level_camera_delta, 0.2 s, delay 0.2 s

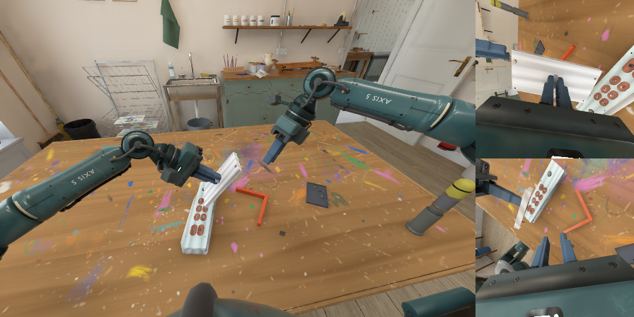R 90 276 372, -43 90 -10, 55 35 76, 22. L -64 331 351, 77 62 14, -61 79 -12, 6. Base. Camera 1279, 0 60 80, 100 0 0

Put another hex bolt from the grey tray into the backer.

R560534521477563477500 L500500500500500500494 B500500500
